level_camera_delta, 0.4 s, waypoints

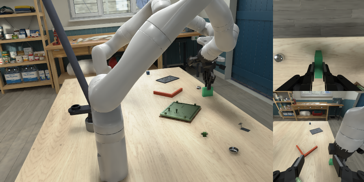R 294 281 1128, -14 50 85, 99 0 16, 71. L 379 439 1215, -1 100 -1, 14 -1 -99, 19. Camera 1265, -2 34 94, 100 7 0

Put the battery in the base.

R500503504 L456401547468499494492
